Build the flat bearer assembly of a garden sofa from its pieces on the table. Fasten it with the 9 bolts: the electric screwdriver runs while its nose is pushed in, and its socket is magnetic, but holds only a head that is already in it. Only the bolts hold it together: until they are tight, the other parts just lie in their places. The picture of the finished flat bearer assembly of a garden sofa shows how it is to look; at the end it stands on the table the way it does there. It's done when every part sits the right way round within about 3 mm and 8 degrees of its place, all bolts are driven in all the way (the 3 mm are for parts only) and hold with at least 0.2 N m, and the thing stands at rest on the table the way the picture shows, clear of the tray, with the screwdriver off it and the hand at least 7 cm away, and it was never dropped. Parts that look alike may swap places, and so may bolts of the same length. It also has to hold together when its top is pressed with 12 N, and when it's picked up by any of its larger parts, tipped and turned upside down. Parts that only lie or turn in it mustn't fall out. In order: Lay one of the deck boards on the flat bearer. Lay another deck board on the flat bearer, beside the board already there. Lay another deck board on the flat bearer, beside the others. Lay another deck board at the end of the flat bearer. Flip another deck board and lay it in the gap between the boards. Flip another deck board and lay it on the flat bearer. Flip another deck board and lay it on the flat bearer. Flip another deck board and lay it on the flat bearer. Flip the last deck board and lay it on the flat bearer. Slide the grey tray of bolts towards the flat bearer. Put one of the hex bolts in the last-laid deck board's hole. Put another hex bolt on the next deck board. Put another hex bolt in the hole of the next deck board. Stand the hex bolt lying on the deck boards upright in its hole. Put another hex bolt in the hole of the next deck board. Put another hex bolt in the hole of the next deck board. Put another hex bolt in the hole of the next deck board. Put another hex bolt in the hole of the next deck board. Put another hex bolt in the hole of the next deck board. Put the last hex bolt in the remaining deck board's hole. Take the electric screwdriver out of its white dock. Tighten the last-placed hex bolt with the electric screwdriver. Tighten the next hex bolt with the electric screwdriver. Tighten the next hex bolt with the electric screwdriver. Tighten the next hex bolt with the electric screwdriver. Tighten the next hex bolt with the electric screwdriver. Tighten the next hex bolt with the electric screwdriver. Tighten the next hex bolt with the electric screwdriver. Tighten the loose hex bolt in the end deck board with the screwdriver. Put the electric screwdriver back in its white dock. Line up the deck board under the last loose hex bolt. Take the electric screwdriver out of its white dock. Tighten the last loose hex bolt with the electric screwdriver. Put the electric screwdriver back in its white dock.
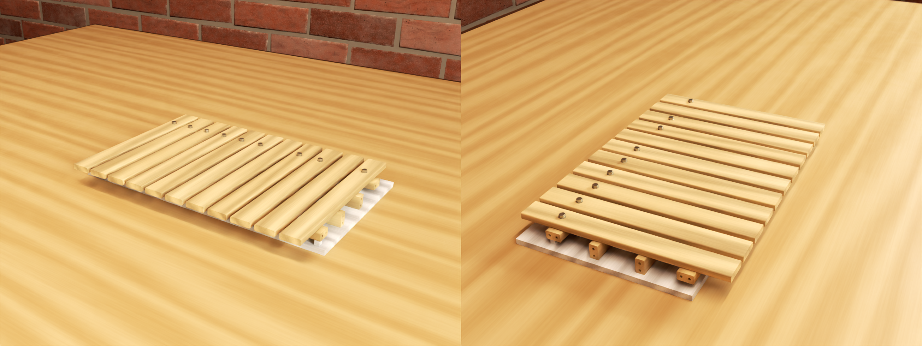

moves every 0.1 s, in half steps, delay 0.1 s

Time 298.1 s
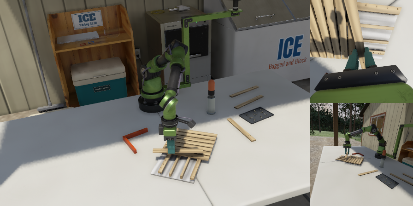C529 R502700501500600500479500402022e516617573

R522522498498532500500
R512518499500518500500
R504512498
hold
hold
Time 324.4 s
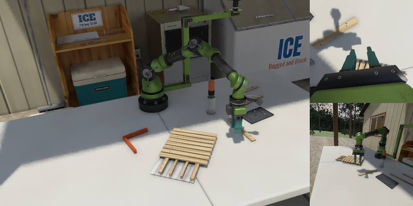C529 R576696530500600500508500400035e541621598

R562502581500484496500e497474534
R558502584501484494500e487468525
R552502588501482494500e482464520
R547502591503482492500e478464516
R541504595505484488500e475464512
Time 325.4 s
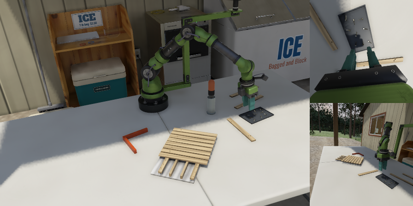C529 R600698577515599506537500407035e531605606

R503508607508488483500e473474513
R497506606510490483500
R492508604510492483500
R487510605510494483500
R482512603510496483500
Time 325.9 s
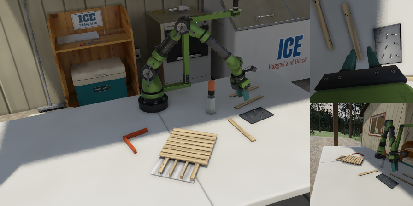C529 R601700606530594516547500412035e524598611

R476510596510496483500
R474508584510498483500
R477506572507500487500
R480504554505500490500
R486504535505500494500
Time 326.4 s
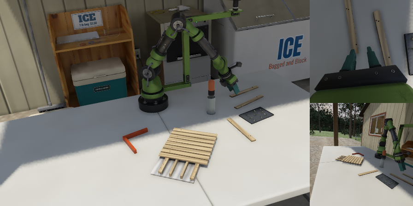C529 R595703631543587524549500413035e518594611

R494502518
hold
hold
hold
R500500500500500498500
hold
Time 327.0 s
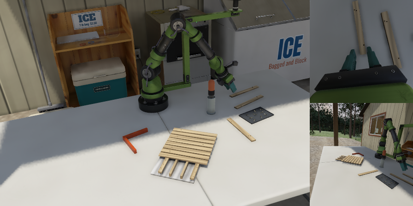C529 R593703636546585526549500413035e518594609

hold
hold
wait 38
R500504500
R502510500
R504518500
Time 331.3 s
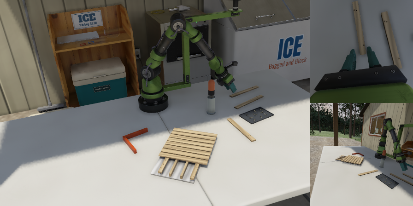C529 R593704636546585526549500413035e519595608

R508526501
R508530501
R504526500500502500500
R502520500
R500516500
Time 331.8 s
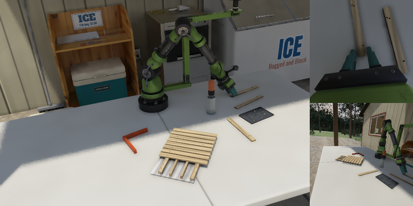C529 R594711636546585525548500412035e524600605

R500510500
R500508500
hold
R500504502
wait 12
R500502502
R502500502500500500497
hold
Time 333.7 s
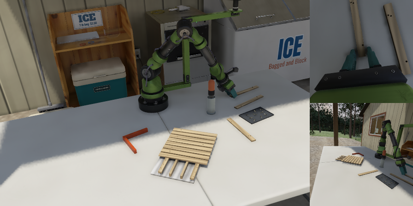C529 R594712636547585525548500412035e525601604

hold
hold
R500500500500500500497
hold
R500500500500500500497
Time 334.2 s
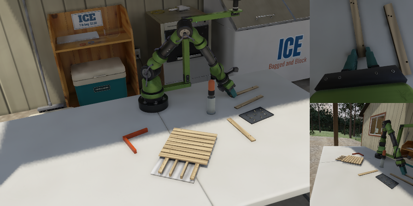C529 R595712637546585526548500412029e525601604

hold
R500500500500500500497
hold
R500500500500500500497
hold
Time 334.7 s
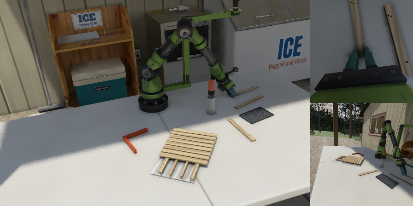C529 R595712637546585526548500412022e525601604

R500500500500500500497
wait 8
R500498498
R500490498
R499480490498496504500
R498470478495492508500
R496458461491488511500
R492450443488484517500e472474537
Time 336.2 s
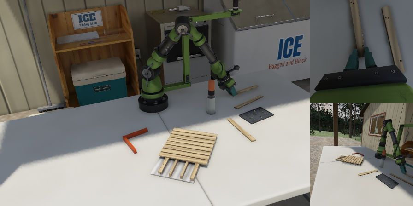C529 R594707633542587525552500414022e521596612

R491446427484480522500e478484516
R490448415481476526500
R489448410479474528500e497500490
R491448411475474526500
R491448409473474525500
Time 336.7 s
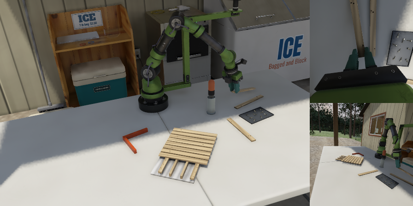C529 R592692611517597515569499427022e517593612

R491450407473474525500
R491454405472474523500
R487454404470472521500
R486454402470472521500
R488454400468472519500
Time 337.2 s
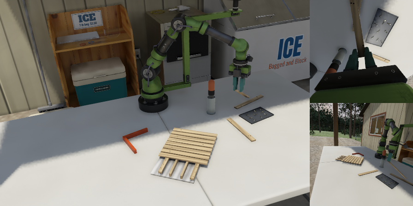C529 R589678585495599490585499447022e521596611

R490456397466470517500
R488460394464470515500
R488466394462470514500
R490470395461470512500
R491474393461470508500
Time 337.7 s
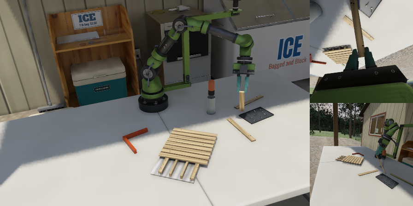C529 R586668559488590459596500471022e522597610

R491480393461470506500
R490486395461470504500
R491490393460472502500
R493494393460472498500
R494500395462470496500
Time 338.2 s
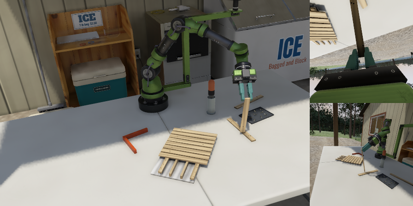C529 R583663529499568427600500498022e521596608

R493506405464472496500
R490514421468476495500e514514485
R489520447476480496500
R486518477486486497500
R487518511498490498500
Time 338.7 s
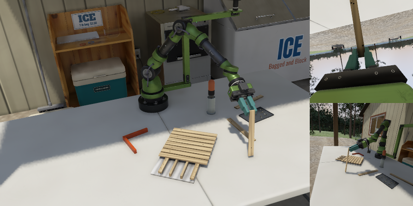C529 R581664506520542411598501522022e524599605

R484516539508496501500
R482518559518498504500
R481522568525500507500
R481528570531500509500
R481532570533500509500
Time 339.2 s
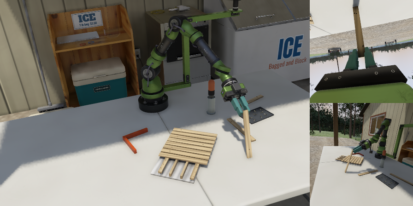C529 R576669519523553418596500527022e516593609

R479536570535500510500
R479542570535500510500
R481546568537500510500
R483550565537500510500
R484554563537500510500
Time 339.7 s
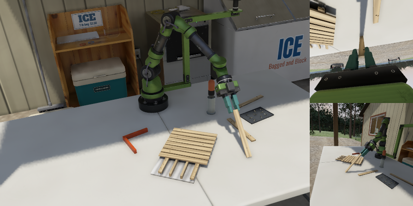C529 R571679536517576437596500527023e509590609

R484558559537500512500
R487562553537500512500
R491562547535500510500
R492560539533500507500
R491554531529500507500
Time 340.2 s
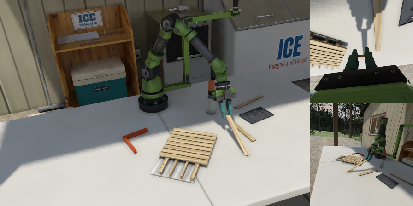C529 R567697552508595469596501527023e511594600

R492548523525500507500
R494540518521500506500
R497534512518500506500
R497532508516500504500
R497530506516500504500
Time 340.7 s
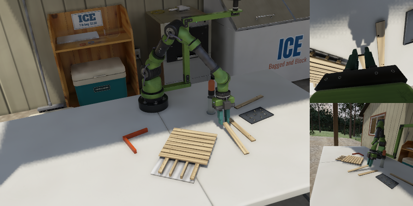C529 R565707557503599488596501527022e513598593

R497526506514500503500
R497520506510500503500
R498512504506500503500
R498508502
R500502500502500500500
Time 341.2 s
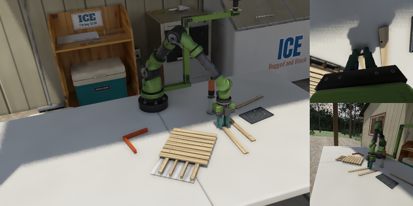C529 R565714559499600499596501527022e515603587

R500500498
hold
R500500500
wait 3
R500500500500500500513
hold
hold
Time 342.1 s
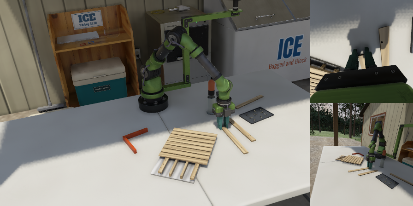C529 R565714559499600500596500527022e515603586

hold
hold
hold
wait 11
R500494500
R502486498
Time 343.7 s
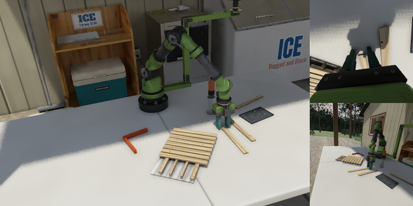C529 R565714559499600500596501527035e515603586

R505476490
R506470479
R510466463
R515466449
R519472436
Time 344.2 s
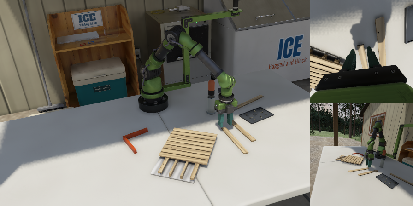C529 R567705551499600500596500527035e514603585

R520480426
R520488420
R522492420
R519498428
R514504439
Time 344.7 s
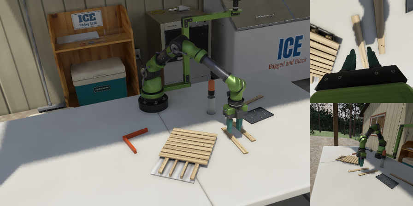C529 R573702532499600501596501527035e517612578

R510506457
R507504473
R503502488
hold
R502500500
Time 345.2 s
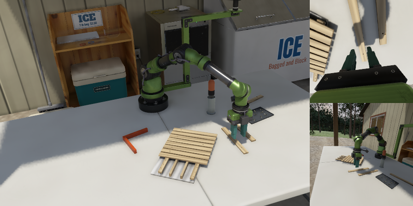C529 R574703524499600500596501527035e520620573

hold
hold
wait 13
R500508502
R498516504
R497528506500498500500
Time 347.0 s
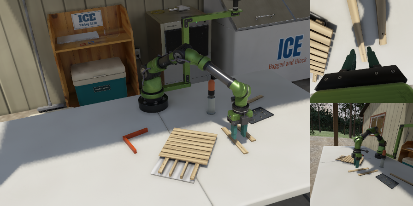C529 R574705524499600500596501527035e521620573

R497538508
R497538508
R499532506500498500500
R500522504
R500514502
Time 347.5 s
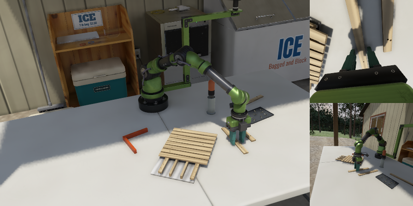C529 R574713526499600500596501529035e521622572

R500508500
R500506500
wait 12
R500502500
R500498500
R500494500500500500497
hold
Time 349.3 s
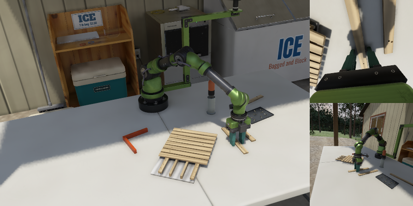C529 R574714526500600500596500529035e521623572

hold
R500498500500500500497
R500498500500500500497
hold
R500500500500500500497
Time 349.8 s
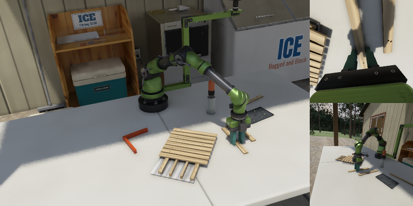C529 R574713526500600500596500529029e521622572

hold
R500500500500500500497
hold
R500500500500500500497
hold
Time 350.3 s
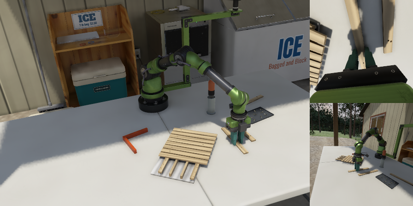C529 R574713526500600500596500529023e521622572

R500500500500500500497
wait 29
R500494500
R502488498
R502476498
R500466500
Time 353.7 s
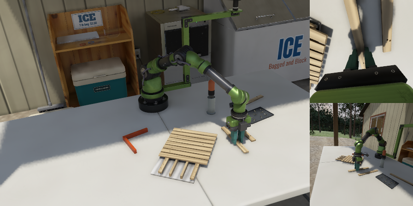C529 R574712526500600500596500529022e521622572

R492458497500506500500
R485454492500514500500
R471458487500526500500
R458464482500540500500
R440472474500556502500
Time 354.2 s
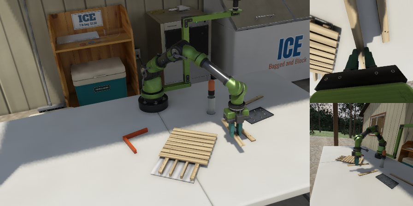C529 R568699523500600500600500509022e517615575

R427480471500566500500
R419484468500570500500
R415486465502572500500
R417488466500572500500
R417492466500572502500
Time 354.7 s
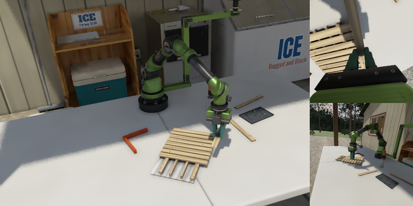C529 R548695515500600500587500451022e510609575

R419496466500572502500
R421502464500572500500
R421506464500572500500
R419508464500572500500
R417512464500572500500
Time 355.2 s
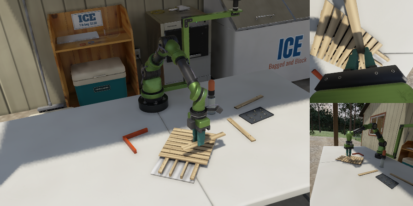C529 R526695505500600500536500407022e504608574

R419516466500570500500
R425520470500566500500
R432524473498560502500
R446526477498548502500
R464526482500534500500
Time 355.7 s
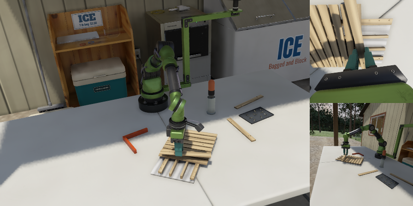C529 R505701496499600500471500404022e499613567

R479522488500518500500
R492514495500506500500
R498508500500502500500
hold
hold
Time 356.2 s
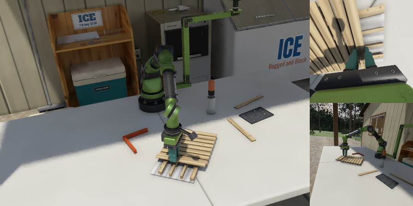C529 R502705494500600500463500407022e499616565

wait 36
R500502500
R500506498
R502510498
R502510500
R500508500
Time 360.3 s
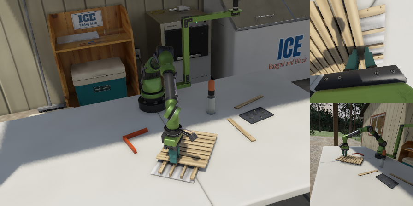C529 R502706494500600500463500407022e499616565

hold
R500502500
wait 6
R500500500500500500513
hold
hold
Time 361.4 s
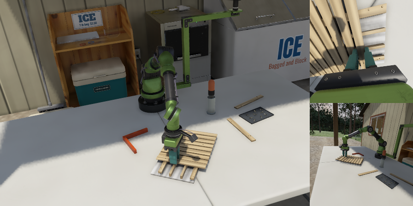C529 R502707494500600500463500407022e499617565

hold
hold
hold
hold
R500492500
R500480500
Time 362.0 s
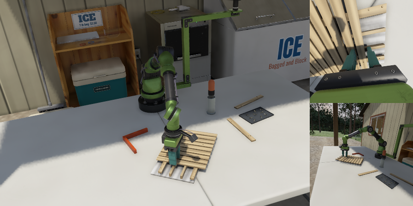C529 R502706494500600500463500407035e499616565

R500472500
R500472502
R500482502
R500492500
hold
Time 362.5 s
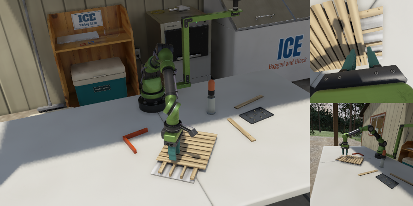C529 R502701494500600500463500407035e499614566

hold
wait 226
R508500505500494500500
R517498512500486500500
R534494521500472500500
R549490531500460500500
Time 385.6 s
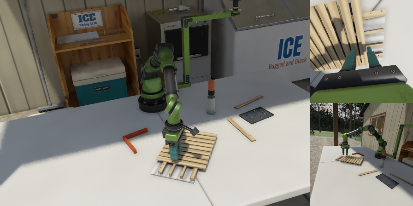C529 R505701496500600500470500405035e500612568

R566490543500448500500
R575490552500438500500e509470531
R583490559500434500500
R585490559500434500500
R587492557502434500500
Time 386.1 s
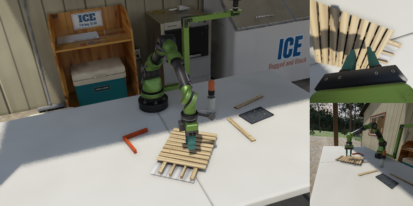C529 R525698509500600499524499403035e504605577

R583496555502434500500
R583500555500434500500
R587502557500434500500
R587506557500432500500
R587510555500432500500
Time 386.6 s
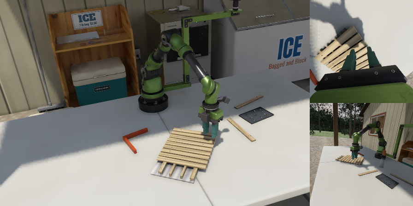C529 R548697525499600500578500437035e510603582

R585512557502434500500
R585514559502436500500
R583516557500436498500
R583518555500434498500
R575518550500440500500
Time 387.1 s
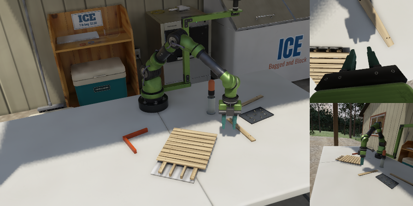C529 R569701539500600500599500489035e517606584

R564516543500448500500
R547514531500462500500
R532510521500474500500
R517506512500486498500
hold
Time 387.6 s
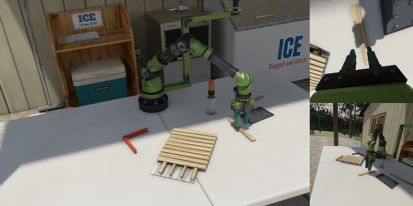C529 R585705550499600500594501534035e525612584

R500500500500500500500
hold
hold
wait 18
R500502500
R500508502
